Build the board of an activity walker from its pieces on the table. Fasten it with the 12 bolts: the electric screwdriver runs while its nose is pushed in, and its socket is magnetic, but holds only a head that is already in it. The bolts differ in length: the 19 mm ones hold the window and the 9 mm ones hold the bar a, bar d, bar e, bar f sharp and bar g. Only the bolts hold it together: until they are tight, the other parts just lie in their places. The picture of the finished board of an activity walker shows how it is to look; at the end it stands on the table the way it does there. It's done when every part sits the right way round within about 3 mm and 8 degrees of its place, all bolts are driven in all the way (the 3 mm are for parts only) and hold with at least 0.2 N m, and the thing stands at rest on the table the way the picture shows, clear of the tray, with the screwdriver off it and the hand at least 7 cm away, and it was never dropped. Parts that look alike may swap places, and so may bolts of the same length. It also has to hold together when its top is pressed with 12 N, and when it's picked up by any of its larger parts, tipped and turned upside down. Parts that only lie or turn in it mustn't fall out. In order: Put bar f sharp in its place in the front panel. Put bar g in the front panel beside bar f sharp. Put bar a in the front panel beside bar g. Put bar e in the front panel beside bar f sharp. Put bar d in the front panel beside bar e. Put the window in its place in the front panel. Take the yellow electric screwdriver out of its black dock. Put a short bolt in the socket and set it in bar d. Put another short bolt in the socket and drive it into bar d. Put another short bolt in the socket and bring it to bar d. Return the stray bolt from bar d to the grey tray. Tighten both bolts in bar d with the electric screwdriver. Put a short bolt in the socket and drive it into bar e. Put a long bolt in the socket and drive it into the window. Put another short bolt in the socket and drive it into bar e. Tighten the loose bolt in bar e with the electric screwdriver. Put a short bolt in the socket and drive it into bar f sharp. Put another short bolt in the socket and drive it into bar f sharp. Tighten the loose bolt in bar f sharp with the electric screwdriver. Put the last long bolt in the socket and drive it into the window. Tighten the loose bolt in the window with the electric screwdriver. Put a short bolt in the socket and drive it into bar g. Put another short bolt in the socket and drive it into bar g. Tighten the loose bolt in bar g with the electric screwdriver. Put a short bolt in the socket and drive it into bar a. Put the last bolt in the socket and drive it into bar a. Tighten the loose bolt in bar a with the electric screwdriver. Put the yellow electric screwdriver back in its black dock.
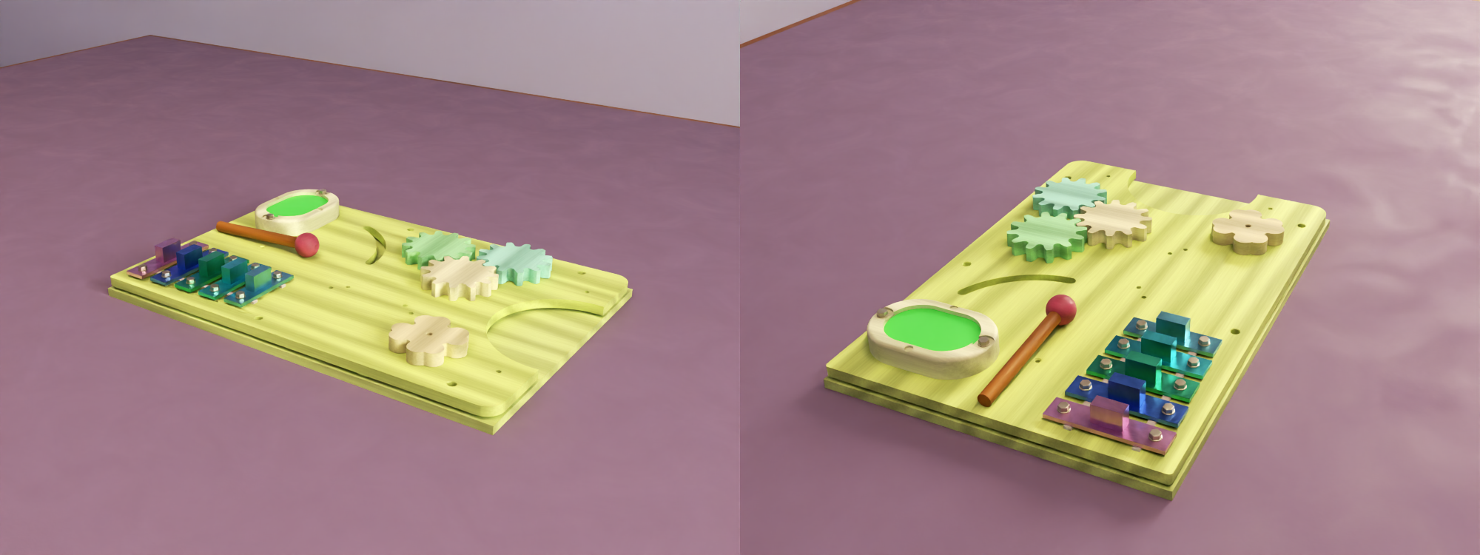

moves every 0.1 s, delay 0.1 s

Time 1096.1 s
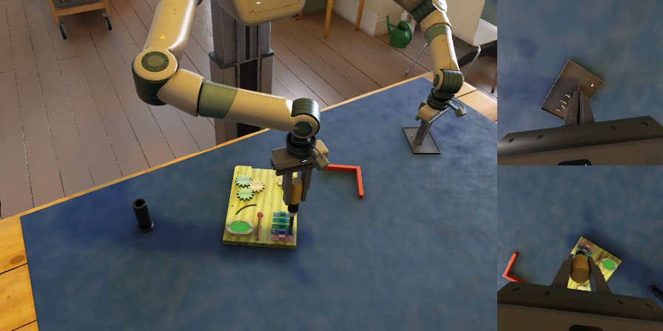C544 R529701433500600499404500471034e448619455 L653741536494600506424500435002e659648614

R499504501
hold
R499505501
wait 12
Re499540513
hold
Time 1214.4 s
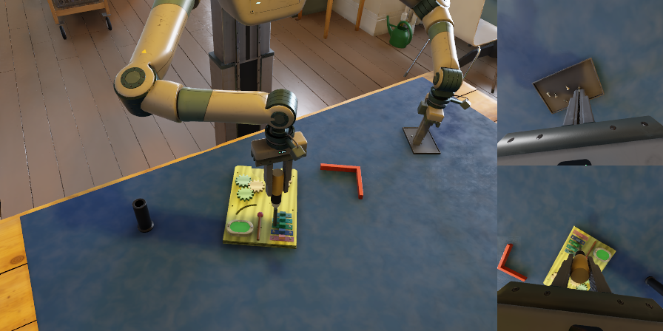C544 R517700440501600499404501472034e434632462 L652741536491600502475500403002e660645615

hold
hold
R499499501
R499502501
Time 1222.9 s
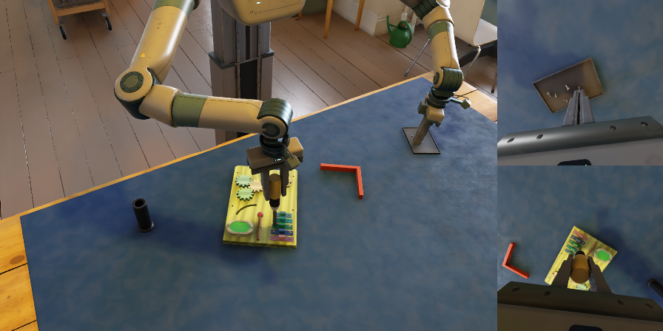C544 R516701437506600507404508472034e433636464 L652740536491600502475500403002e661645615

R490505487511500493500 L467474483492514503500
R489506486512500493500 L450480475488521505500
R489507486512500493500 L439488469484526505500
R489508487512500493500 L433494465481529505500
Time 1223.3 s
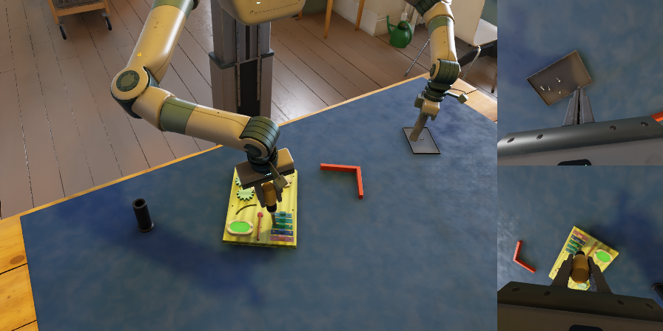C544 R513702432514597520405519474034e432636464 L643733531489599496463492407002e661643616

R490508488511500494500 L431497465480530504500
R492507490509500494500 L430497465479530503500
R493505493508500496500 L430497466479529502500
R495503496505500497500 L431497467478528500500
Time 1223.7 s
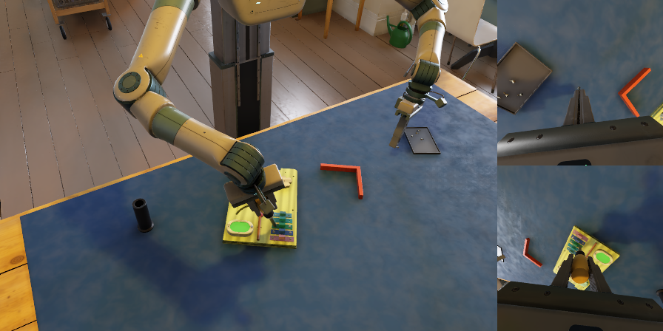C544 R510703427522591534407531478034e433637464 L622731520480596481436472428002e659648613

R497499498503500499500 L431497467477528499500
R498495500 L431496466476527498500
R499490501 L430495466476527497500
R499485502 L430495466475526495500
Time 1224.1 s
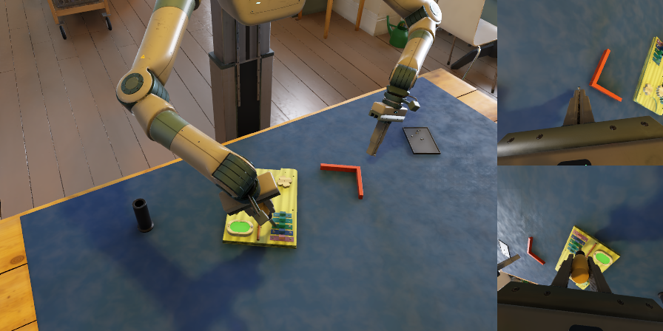C544 R509704426525589538408534480034e435637464 L600731509472590465418459460002e654655609

R502479507 L430495466475525494500
R507474518499500500500 L430495465474524493500e471529477
R513470531497500501500 L431495465474523492500
R518470544496500502500 L433494466473523491500
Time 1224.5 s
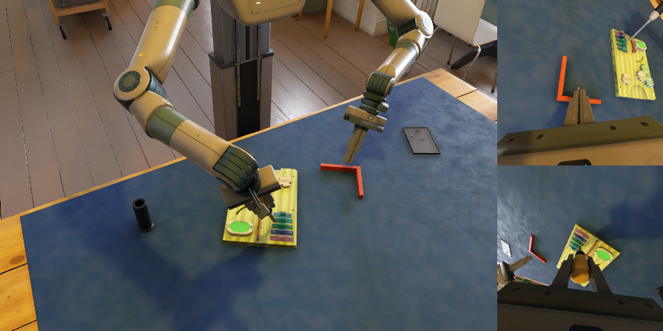C544 R509699427524589538408534479034e433635463 L577730498465580451409458497002e646663602

R522471551495500503500 L434494467473522490500
R524473556496499503500 L434495467472521489500e463527476
R523476553496499503500 L435496467472519488500
R520480545497500502500 L437496467473517488500
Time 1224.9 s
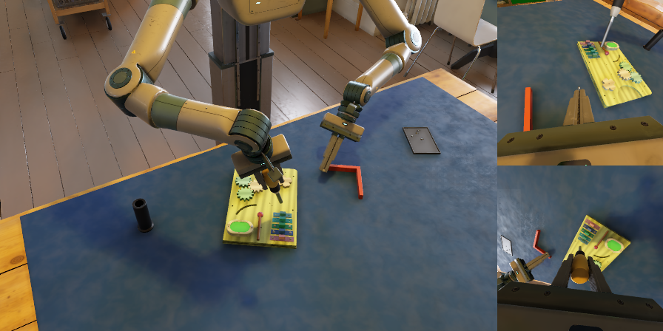C544 R515690442522592532407530477034e429634464 L555728486459567438409473531002e636672594

R515484534498500502500 L444494469477514489500e466516471
R510489523 L455493473482510491500
R506493514 L469493480488506494500
R504496508 L483494487494503497500
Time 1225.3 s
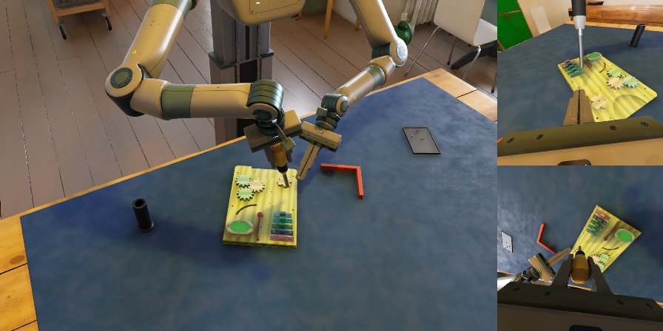C544 R521685454519594529407526476034e429634464 L537727476455555429414495550002e624679586

R503497506 L492495493
R503497505 L498497496
R503497505 L499497498
R502497504 L499497498
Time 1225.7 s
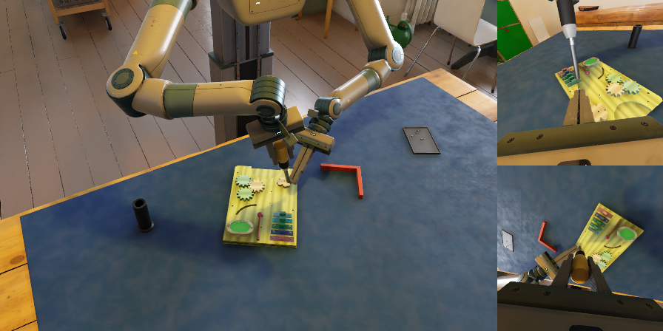C544 R522684456519594529406526476034e430634464 L532725472455552428415500553002e621680582

R501497504 L498497499
R501497504 L498497499
R501497504
L499497499
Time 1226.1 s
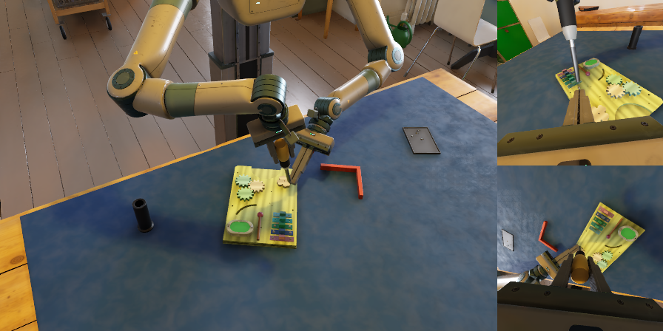C544 R522684457519594529407526476034e430634464 L531725471455552428415500553002e620679581

R501498503
hold
hold
R500498502
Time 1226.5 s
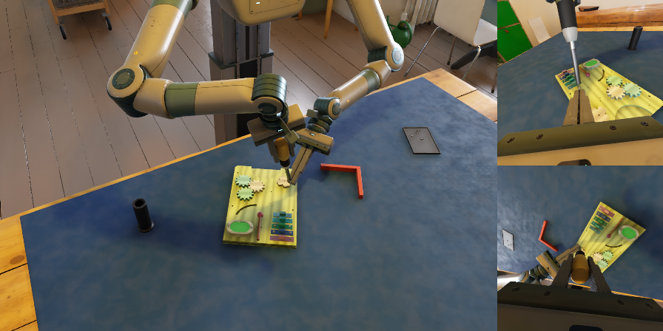C544 R522684457519594529407526476034e430634464 L531724471455552428415500553002e620679581

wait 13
L499498501
L498497500499500500500
L497496499
L498496500
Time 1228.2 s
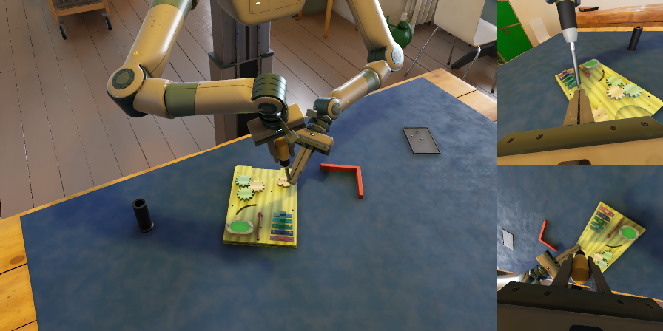C544 R522684457519594529407526476034e430634464 L531724471455552427415500553002e620679581

L499496500
L500496501
L500496501
L500497501
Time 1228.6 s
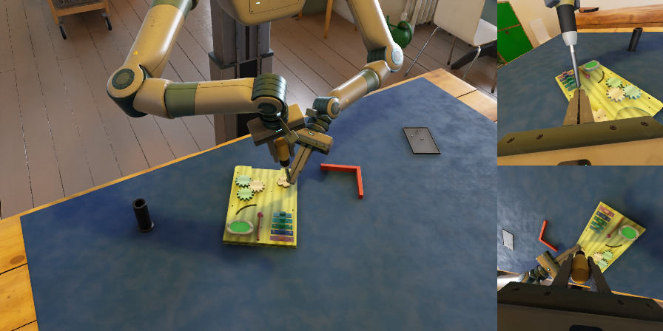C544 R522684457519594529407526476034e430634464 L530723470455552427415500553002e619679580

hold
hold
L500498501
hold
L500498500
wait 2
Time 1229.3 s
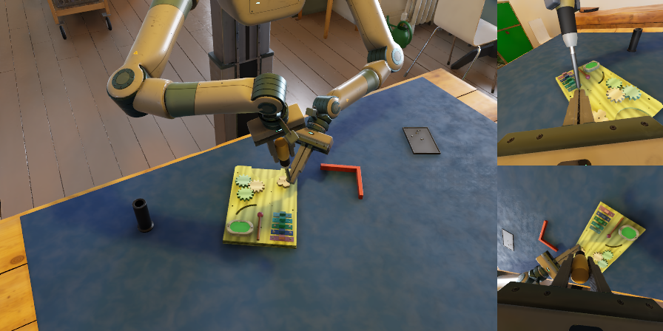C544 R522684457519594529407526476034e430634464 L530722470455552427415500553002e620679580

L501498501
L500498502
L500497502
L499498501
R500498502499497499500
R501498502498490496500 L500498500
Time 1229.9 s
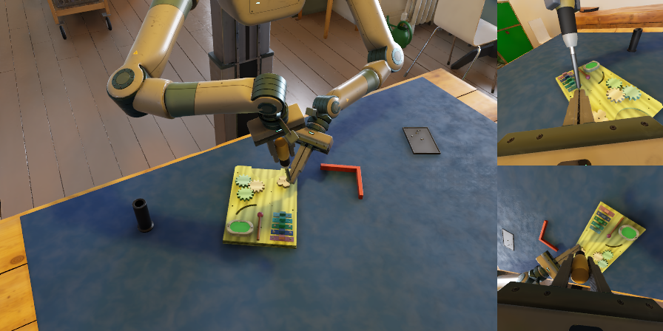C544 R522683457519594530407526476034e430634464 L530722470455552427415500553002e620679580

R501499502496482493500 L501497501
R501499502495476492500
R501499502495473491500 L501498502
R501499502495473491500 L500498502
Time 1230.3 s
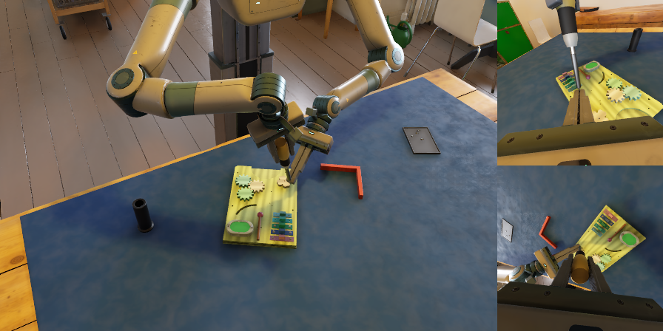C544 R522683457519594529413530461034e430634464 L530722470455552427415500553002e620679579

R501499501495472491500 L500498502
R500499501494473491500
R500499501494472491500 L500498501
R500498501494473490500 L501499501
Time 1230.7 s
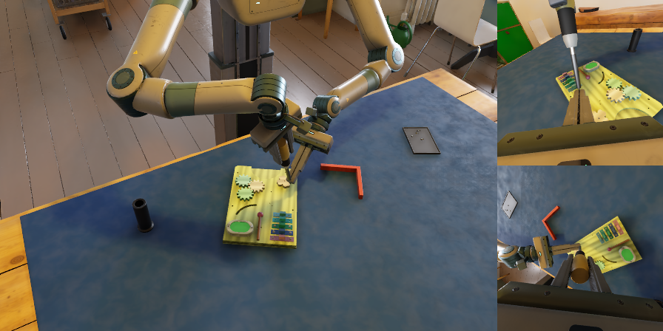C544 R523684457519593530433535435034e430634464 L530722470455552427415500553002e620679580

R500498501494473491500
R501498501494473491500 L501499502
R501498502494472491500
R501499501494472491500 L500499502
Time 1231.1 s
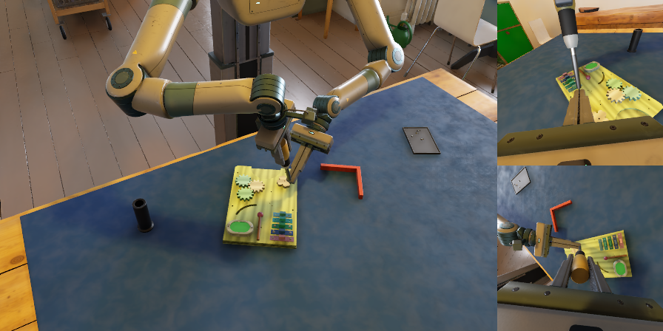C544 R523684457520593530459536416034e430634464 L530722470455552427415500553002e620679580

R501498501494473491500 L500499501
R500498501494473491500
R500498501495476492500
R501498501496483494500
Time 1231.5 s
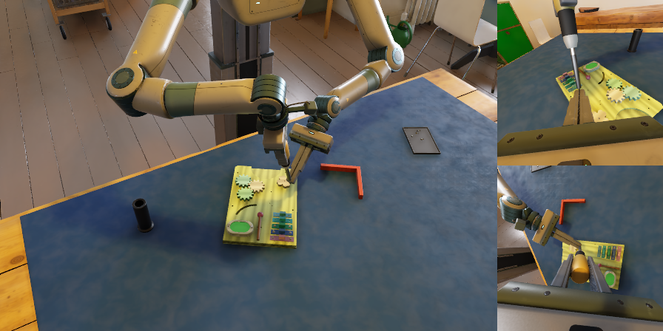C544 R523684457519593530491533406034e430634464 L530722470455552427415500553001e620679580

hold
hold
hold
hold
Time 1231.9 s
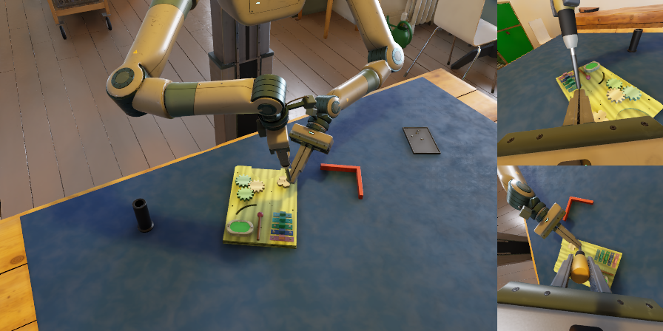C544 R523684457519593530506530405034e430633464 L530722470455552427415500553002e620679580

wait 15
L500499502500500500515
L500499502500500500507
R500498502
hold
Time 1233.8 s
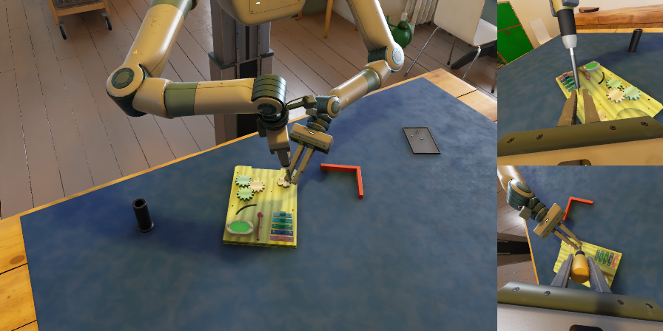C544 R523684457520593530506529405034e430633464 L530722470455552427415500553007e620679580

hold
L504498506
R500497501 L508498512501500501512
R498495500 L520499522504496504500
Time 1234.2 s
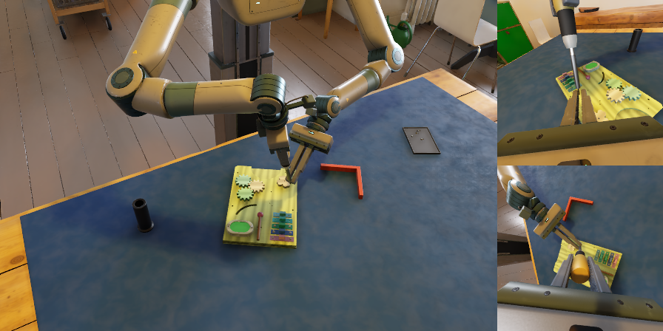C544 R523684457520593530506529405034e430633464 L530722470455552427415500553008e620679580

R495492498499500500500 L531500531509492509500
R485492493497500502500 L543501536515486515500
R475493489495500503500 L549501537519483520500
R465497484493500505500 L553502536521480522500e528489543
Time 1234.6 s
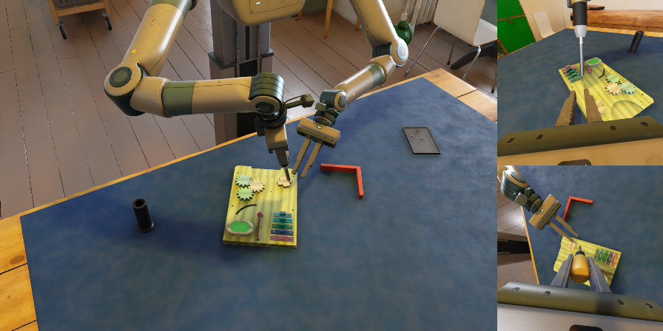C544 R521682456520594529506528404034e429632464 L539722478456554429412489546020e626678588

R459499481491500506500 L553502535522478523500
R456501479490500506500 L553502534522477523500
R454501479489500506500 L553503533522476522500
R453502479489499507500 L554503533522476522500
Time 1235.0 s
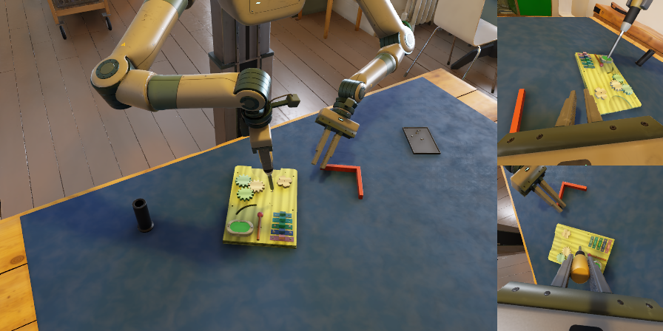C544 R509682450514597520505520402034e421628465 L556723489458561432411459518020e635674602

R453502479489500507500 L553502533522475521500e521482536
R454503480490500507500 L553502533522474521500
R456505481490500506500 L553502533521474520500
R464510484492500505500 L553503534521473520500
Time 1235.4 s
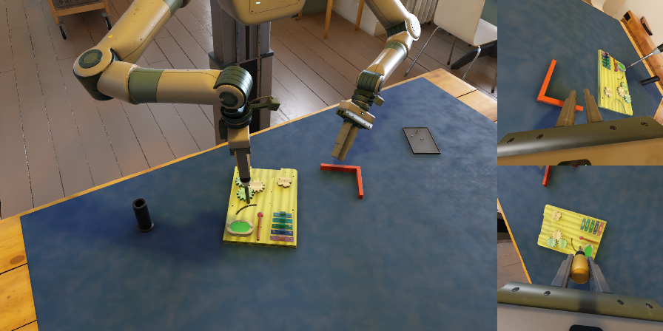C544 R494684443507599508504508400034e411624469 L573724499461567437424438482020e643668615

R473514488494500504500 L554502535521473520500
R484516494 L554503535521472519500e516476533
R492514498498500502500 L555503535520472518500
R498509500 L554503535520471518500
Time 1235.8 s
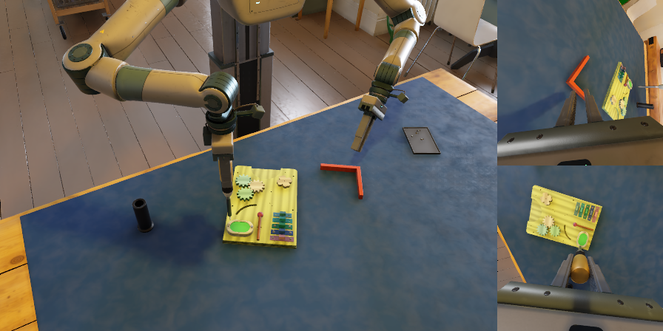C544 R484688438502600501504501400034e405623472 L591725510463573442450432447020e649660626

R500505501 L554502535519471517500
L553501535519470517500
L553501534519470516500
L553503534519469516500
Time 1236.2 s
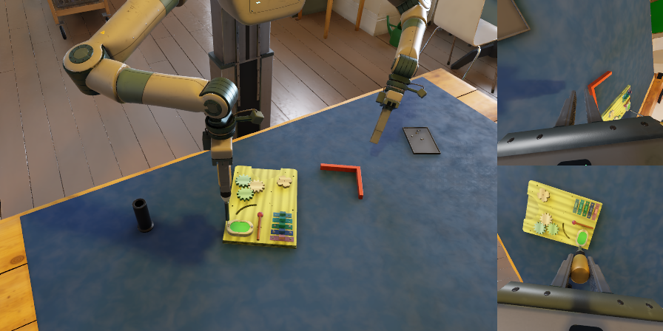C544 R484691438501600500504500400034e405624472 L608726521466578447484440421020e654652636

L554504533519469515500
L553505534518468514500
L553506534518468514500
L553504534517467513500
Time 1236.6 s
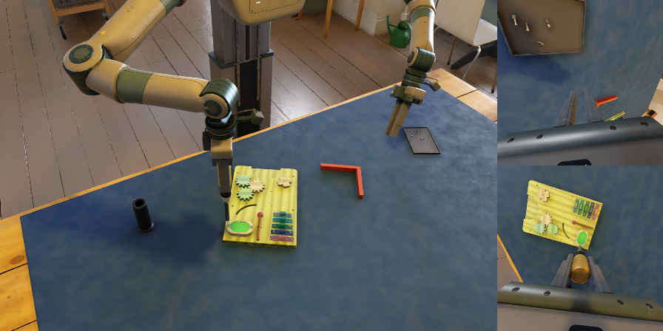C544 R484691438501600500504500400034e405624472 L626728532469583453523459412020e657643643

L554503534517467513500
L553502534517467512500
L551502533516467511500
L546507531515470509500
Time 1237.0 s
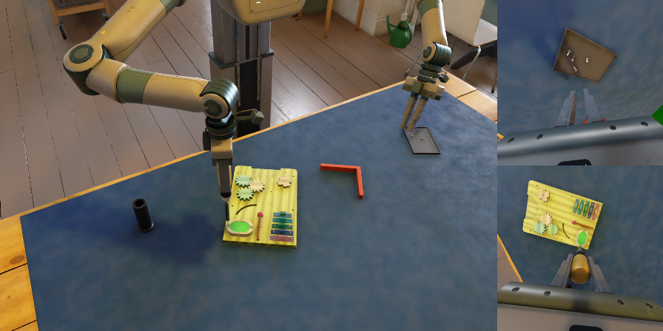C544 R484691438501600500504500400034e405624472 L643729542473587459559482421020e660635647

L540514527512474508500
L527519519508483505500
L515520511
L506514504
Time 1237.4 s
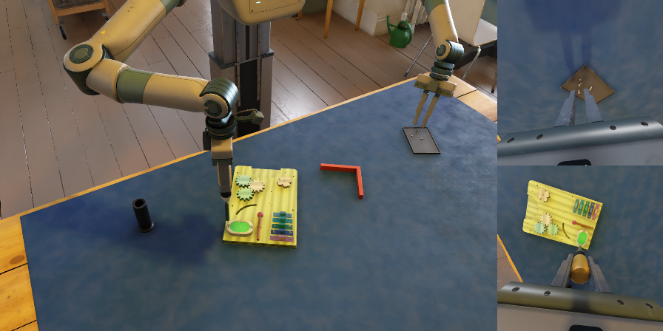C544 R484691438501600500504500400034e405624472 L657733551476590464581499441020e660631649

L502507502501499500500
hold
hold
hold
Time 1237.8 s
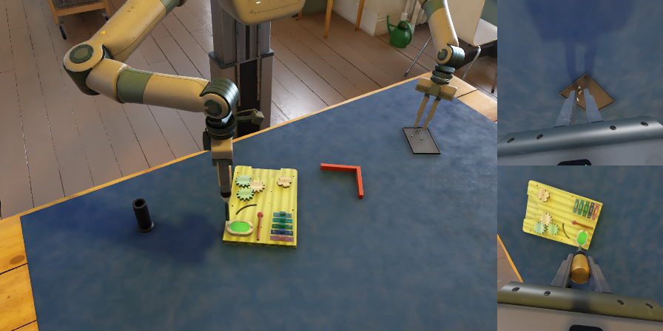C544 R484691438501600500504500400034e405624472 L658737552476591465583501444020e660634649

hold
hold
hold
L499499500
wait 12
L499500501
R500499502 L499502500
R500500502 L499504499
R499501501 L500505499
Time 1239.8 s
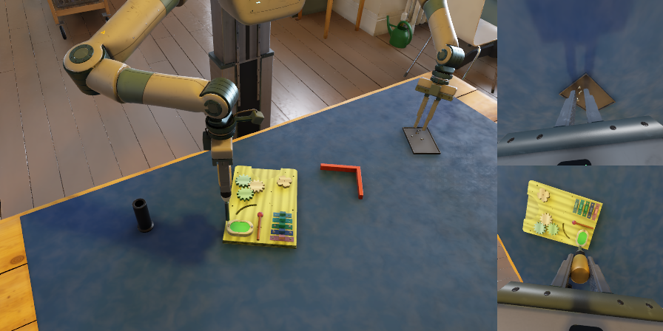C544 R484691438501600500504500400034e405624472 L658737552476591465583500444020e660634648

L500505500
R499500500 L500504500
L500503501499499499500
L500503501
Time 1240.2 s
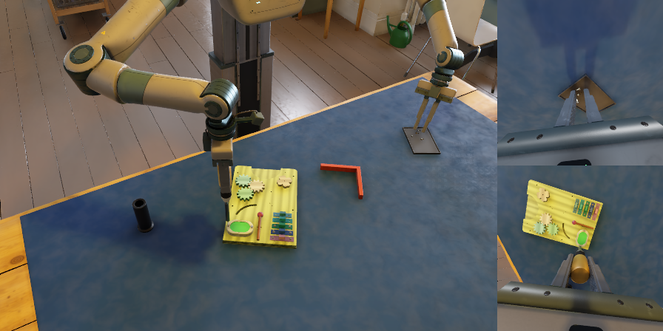C544 R484692438501600500504500400034e405624472 L658739551476591465583501444020e659635648

R500499501 L500502501
L500502500500500500500
R499499501
R499499501 L499502500
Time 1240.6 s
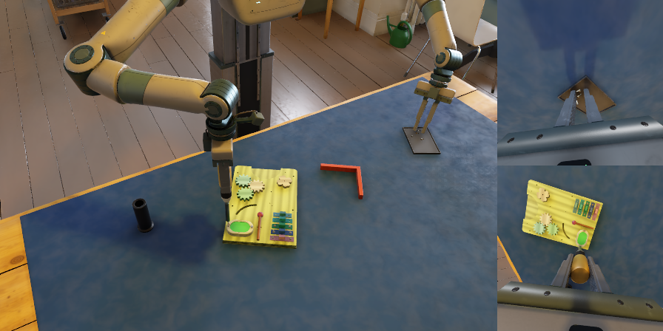C544 R484692438501600500504500400034e405624472 L658740551477590464583500444020e659636648

R499498501 L499499501
R500498501
hold
hold
hold
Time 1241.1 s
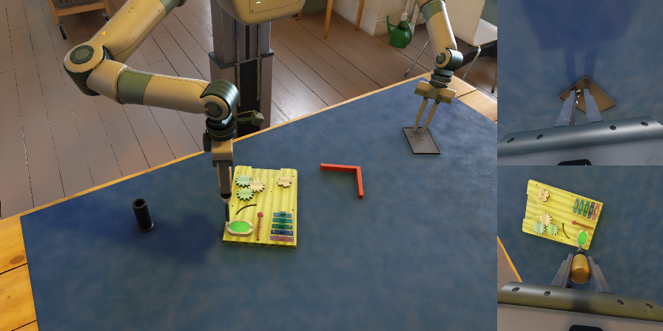C544 R484692438501600500504500400034e405625472 L658740551476591465583500444020e659636648

hold
L500499500500500500481
hold
hold
hold
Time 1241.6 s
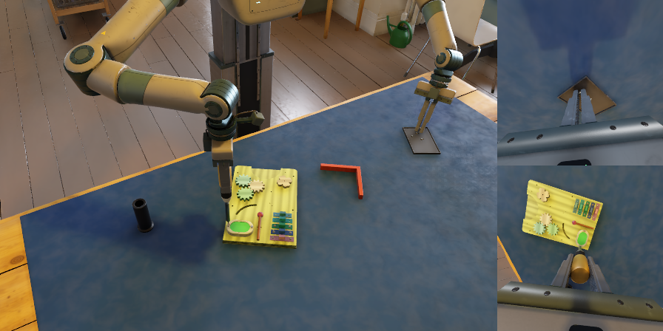C544 R484692438501600500504500400034e405625472 L658740551476591465583500444006e659636648

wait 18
L499496500
L498492499500501500500
L496490490500505500500
L492492478500512500500
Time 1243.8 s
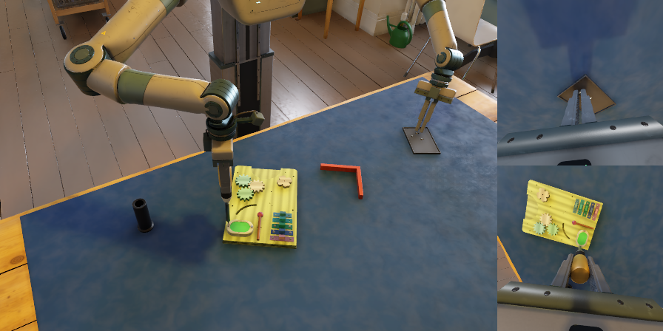C544 R484692438501600500504500400034e405625472 L658739551476591465583500444006e659636648

L489495466500517500500
L488498459500519500500
L490501464500517500500
L493505476500512499500
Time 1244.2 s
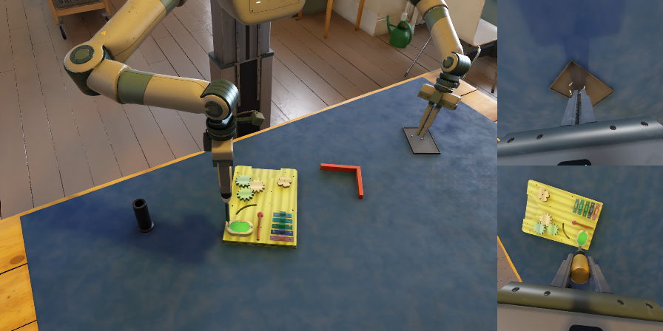C544 R484692438501600500504500400034e405625472 L655737540470590470572500430006e659641639

L496506488
L498504496499502499515
L499502500499501500514
hold
